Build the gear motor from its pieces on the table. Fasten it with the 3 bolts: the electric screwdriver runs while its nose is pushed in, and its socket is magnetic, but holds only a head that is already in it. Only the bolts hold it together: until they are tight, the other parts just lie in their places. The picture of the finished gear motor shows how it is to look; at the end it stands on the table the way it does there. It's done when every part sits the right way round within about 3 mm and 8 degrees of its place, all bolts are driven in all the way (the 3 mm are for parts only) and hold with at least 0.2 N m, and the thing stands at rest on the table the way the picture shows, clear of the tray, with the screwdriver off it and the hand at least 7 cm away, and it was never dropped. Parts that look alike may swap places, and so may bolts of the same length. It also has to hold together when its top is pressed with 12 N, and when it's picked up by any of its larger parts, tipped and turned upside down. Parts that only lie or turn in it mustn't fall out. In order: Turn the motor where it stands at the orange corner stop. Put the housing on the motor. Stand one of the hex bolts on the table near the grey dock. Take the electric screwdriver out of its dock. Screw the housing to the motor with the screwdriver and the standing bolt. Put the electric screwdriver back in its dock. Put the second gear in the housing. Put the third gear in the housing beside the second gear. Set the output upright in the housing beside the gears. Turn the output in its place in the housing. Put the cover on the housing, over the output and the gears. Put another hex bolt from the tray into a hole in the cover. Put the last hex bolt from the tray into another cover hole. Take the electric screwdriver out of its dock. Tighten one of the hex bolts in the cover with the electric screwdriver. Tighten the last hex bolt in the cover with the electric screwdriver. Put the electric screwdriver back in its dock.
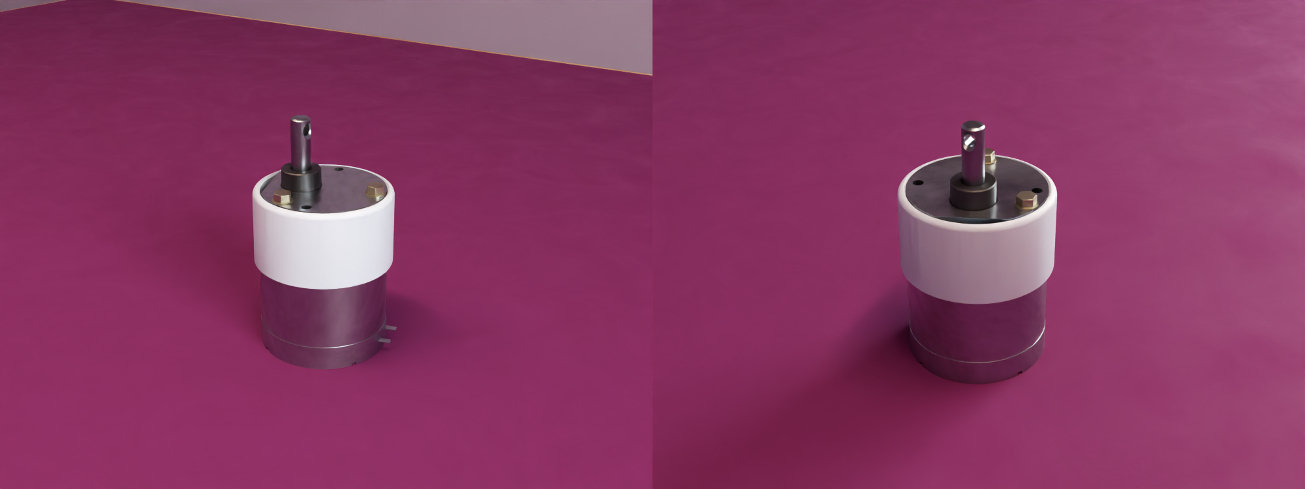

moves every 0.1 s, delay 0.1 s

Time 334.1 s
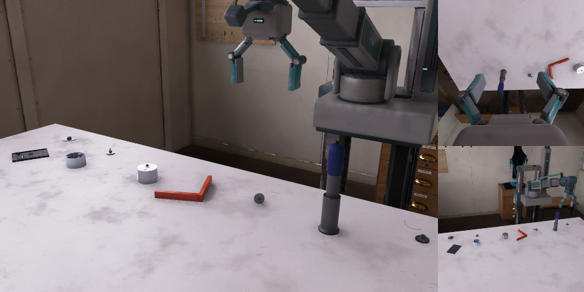C520 R523536429501600500416501555096e536487448

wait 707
R499501501
R494504508500498500500
R488508518500497500480
R479514532500495500500
R472517543500494500500
R467519550500494500500
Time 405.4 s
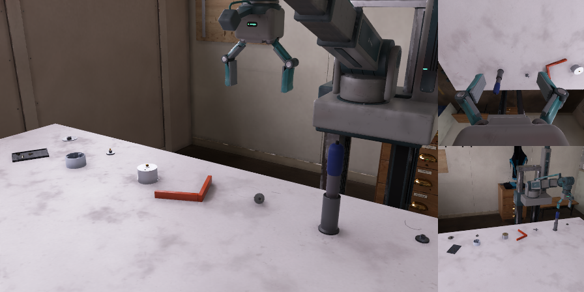C520 R519539436501600500414501551089e531491457

R465519553500494500500
R465519553500494500500
R465519553500494500500
R464519552500494501500
R463520552501494501500
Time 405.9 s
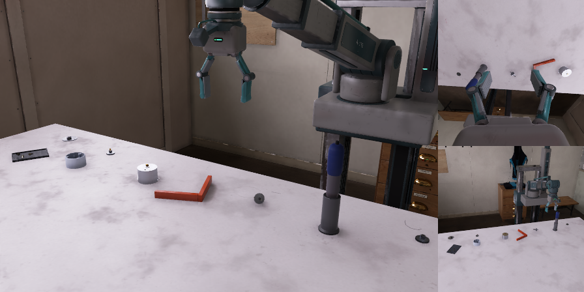C520 R505547456502600499410502544076e521497473

R463520552501495501500
R464521553501495500500
R465522552500495500500
R465524551500495500500
R466524550500495501500
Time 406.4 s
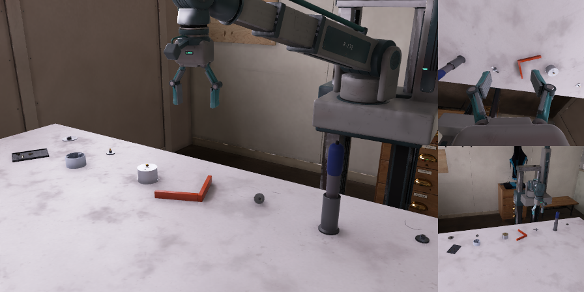C520 R489555478501600499407502537076e508505493

R467524551501495501500
R467525551501494501500
R467527551501494500500
R466529549500494500500
R466531548500495500500
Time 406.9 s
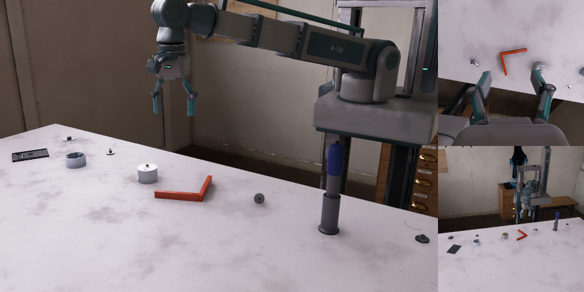C520 R475566500501600500404501529076e496514511

R466531547500495501500
R467533547500495501500
R469536545500494501500
R471542542501494500500
R473547538501494500500
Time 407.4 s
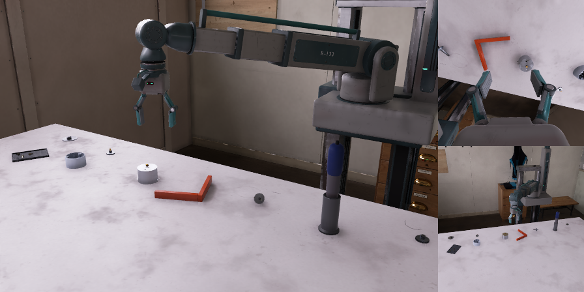C520 R460580520501600499402501521076e483526529

R477551534501494500500
R483553527500494500500
R489553519500494501500
R494545510
R498534504
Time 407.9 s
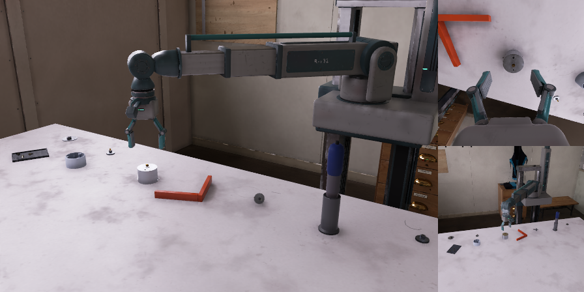C520 R451604534501600499401501511076e475548541

R500519500500499500500
R501509500
hold
hold
hold
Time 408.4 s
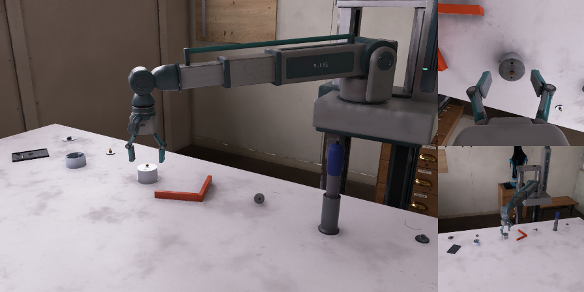C520 R450611534501600499400501510076e475553541

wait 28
R499502501501500500500
R498505502
R498512502
R499518502
R500519501
R500516500
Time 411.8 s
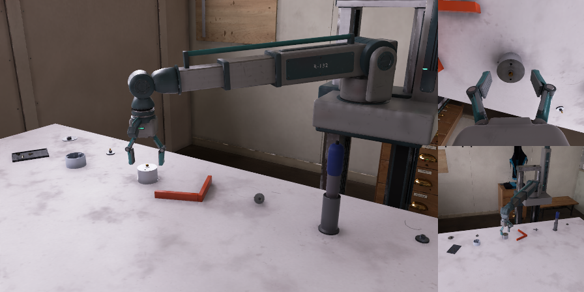C520 R450614535501600500400501510076e474555541

R500512499
R500510499
R500508500
R500505500
R500503500
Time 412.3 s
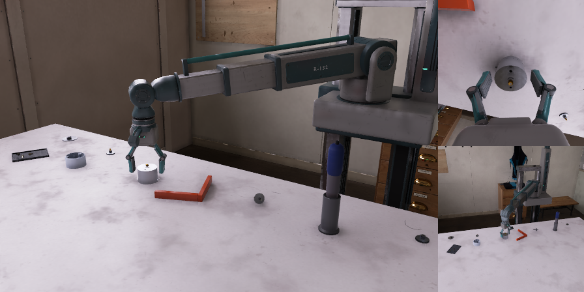C520 R450620535501600500400501510076e474561541

R500501500500500500460
R500500500500500500460
R500500500500500500460
R500500500500500500460
R499500500500500500460
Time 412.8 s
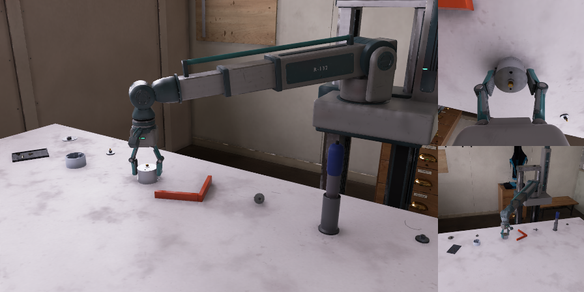C520 R450621535501600500400501510058e474561541

R499500500500500500490
R499500500500500500490
R499500500500500500490
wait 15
R499497500
R500494500500502500500
R500493501500516500500
R501494501500533500500
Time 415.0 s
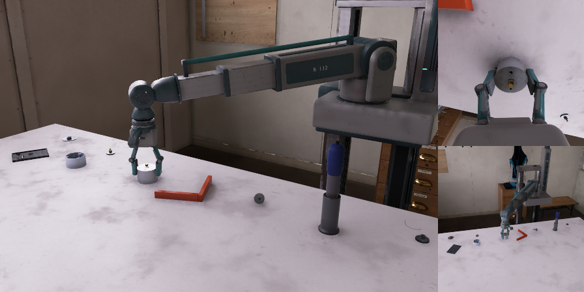C520 R450620535501600500401501511058e474561541

R501495501500546500500
R500494500500551500500
R500495500500552500500
R500495501500552500500
R500497501500552500500
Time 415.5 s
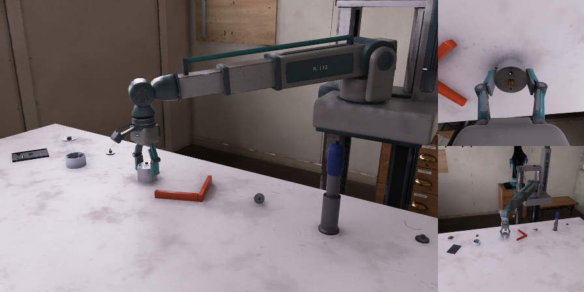C520 R450619535501600499435501576058e474559541

R501497500500552500500
R501497500500553500500
R501498500500551500500
R500499500500537500500
R500501500500520500500
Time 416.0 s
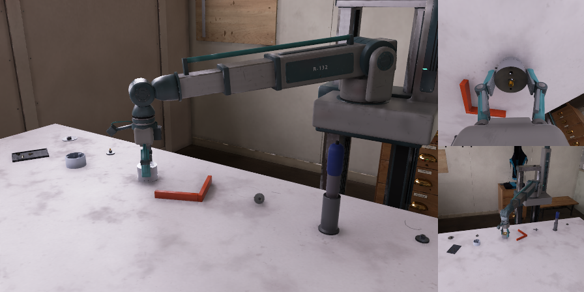C520 R450619535501600499503501600058e474560542

R500501500
R501501500
hold
R501499500500500500500
hold
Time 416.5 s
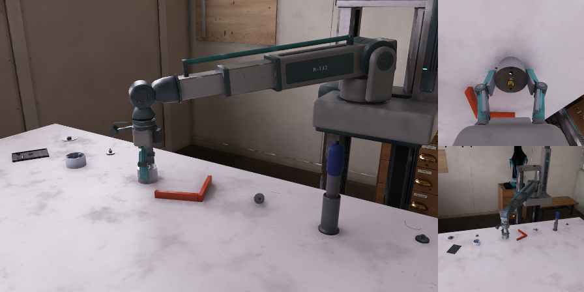C520 R450620535501600499510501600058e474561542

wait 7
R500498500500500500518
R500500500
hold
hold
R500501500
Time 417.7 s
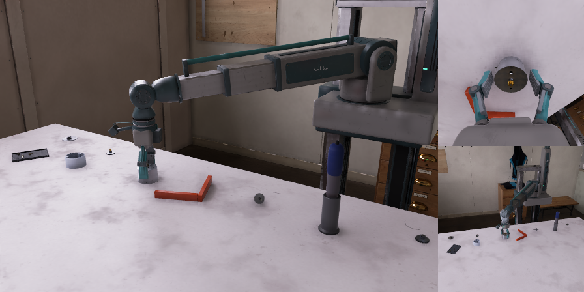C520 R450620535501600499510501600077e474561541

hold
hold
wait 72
R500494500
R500486500
R500476500
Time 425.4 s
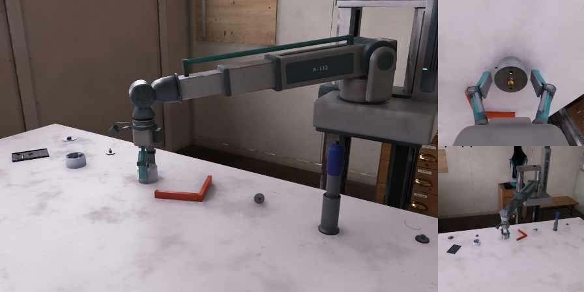C520 R450620535501600499510501600076e474561542

R500469500500499500504
R490466504500495500500
R476466510500491500500
R460473517500488500500
R450480523500488500500
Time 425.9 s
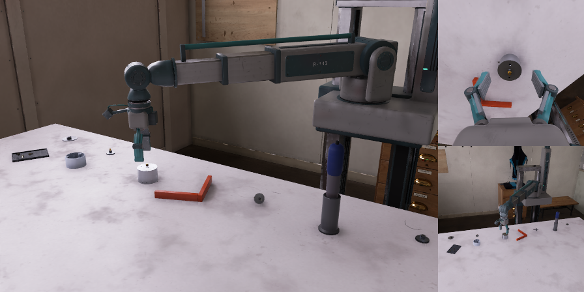C520 R446606537501600499503501600080e471550542

R444488526500488500500
R442494528500488500500
R441498527500488500500
R442501528500489500500
R443503527500489501500
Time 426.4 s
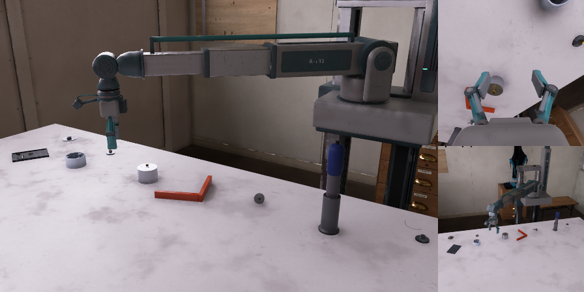C520 R419602549501600499483502599080e443545553

R443505528501489501500
R443508527501488501500
R443512528501488500500
R448518524500488500500
R455523520500488500500
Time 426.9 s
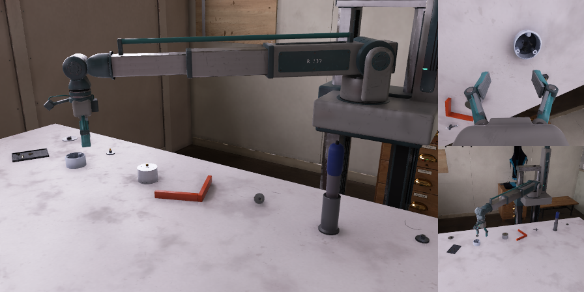C520 R395607561501600499466501594080e419549563

R469525513500490501500
R483525507500493501500
R494518503500496501500
hold
R500503501
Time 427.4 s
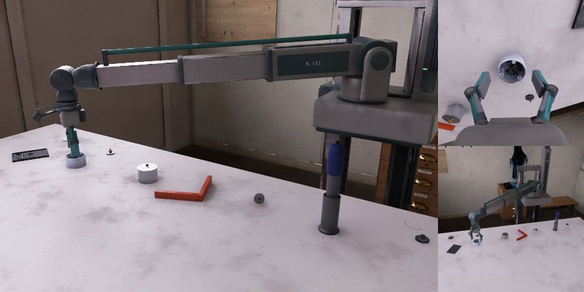C520 R387615564501600499457501590080e412556566

hold
hold
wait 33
R500502500
R501504500500499499500
R501506500
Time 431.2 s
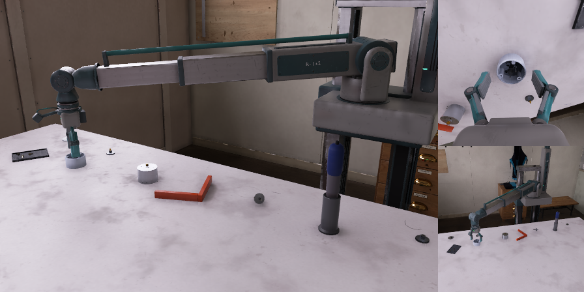C520 R387616564501600499457501590080e412557566

R501508500
R501510500
R500511500
R500510500
R500509500
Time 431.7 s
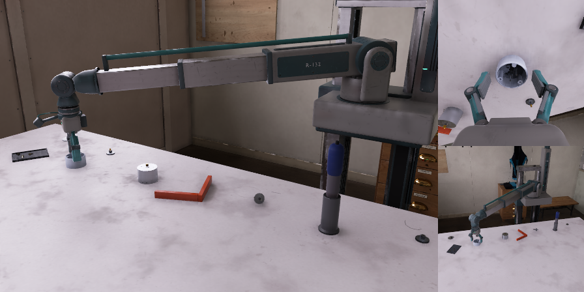C520 R387620564501600499456501590080e412561566

R500507500
R500506501
hold
hold
R500500500500500500460
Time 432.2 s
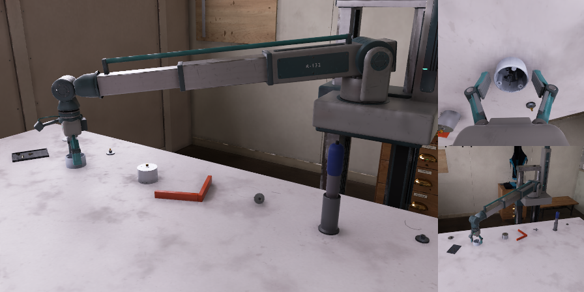C520 R387622564501600499456501590080e412563566

R500500500500500500460
R500500500500500500460
R500500500500500500460
R500500500500500500460
R500500500500500500490
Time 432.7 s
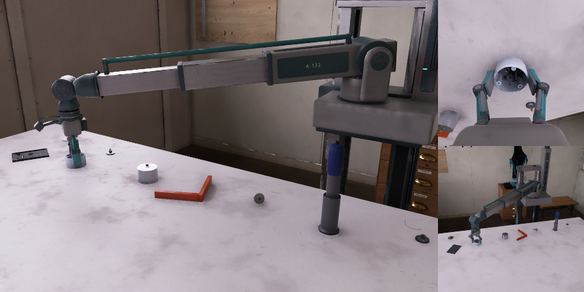C520 R387622565501600499456501590062e412563566

R500500500500500500490
R500500500500500500490
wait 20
R500499500
R500495499500502500500
R501490499500504500500
R502487499500510500500
R504486499500516500500
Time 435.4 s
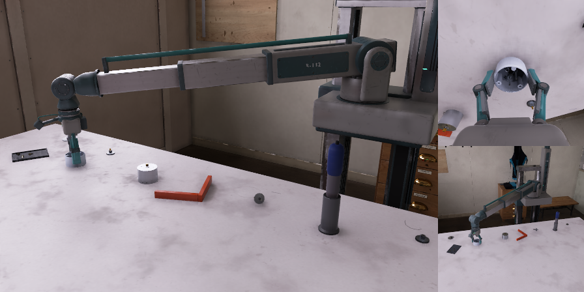C520 R387620564501600499460501592062e412561566

R506486497500520500500
R508486495500522500500
R511487494500523500500
R513488493500524500500
R515488493500524500500
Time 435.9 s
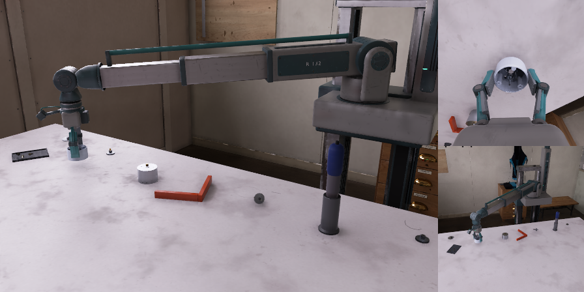C520 R391614563501600499492501600062e416556564

R515488492500524500500
R516488492500523500500
R516489492500523500500
R518490492500523500500
R519491491500524500500
